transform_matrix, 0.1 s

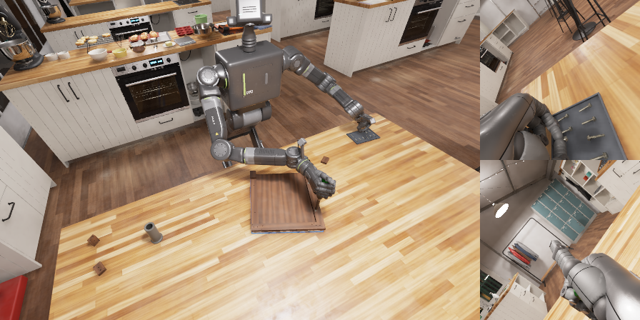R 670 26 209, 74 67 1, 67 -74 2, 0, tips 66 95 80, 22 42 73, 5 41 73, -11 38 72, -29 43 75. L 315 548 14, -1 11 -99, 9 -99 -11, 0, tips 18 -41 106, 19 -54 107, 6 -44 67, -10 -42 59, -21 -40 54. Base. Camera 1011 -471 850, -68 25 -69, 41 91 -7
right matrix: -0.023 0.671 0.741 0.670 0.013 -0.741 0.672 0.026 1.000 0.025 0.008 0.209; gripper: 0.000; thumb: 0.066 0.095 0.080; index: 0.022 0.042 0.073; middle: 0.005 0.041 0.073; ring: -0.011 0.038 0.072; little: -0.029 0.043 0.075
left matrix: 0.996 0.087 -0.011 0.315 0.088 -0.991 0.105 0.548 -0.002 -0.106 -0.994 0.014; gripper: 0.000; thumb: 0.018 -0.041 0.106; index: 0.019 -0.054 0.107; middle: 0.006 -0.044 0.067; ring: -0.010 -0.042 0.059; little: -0.021 -0.040 0.054
base: 0.000 0.000 0.000

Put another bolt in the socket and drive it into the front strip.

right matrix: -0.019 0.671 0.741 0.670 0.016 -0.741 0.672 0.025 1.000 0.024 0.004 0.209; thumb: 0.064 0.096 0.079; index: 0.022 0.043 0.069; middle: 0.005 0.043 0.070; ring: -0.011 0.039 0.068; little: -0.029 0.043 0.073
left matrix: 0.996 0.088 -0.011 0.315 0.088 -0.990 0.106 0.548 -0.001 -0.107 -0.994 0.026; thumb: 0.018 -0.044 0.104; index: 0.020 -0.050 0.105; middle: 0.007 -0.044 0.067; little: -0.021 -0.040 0.053
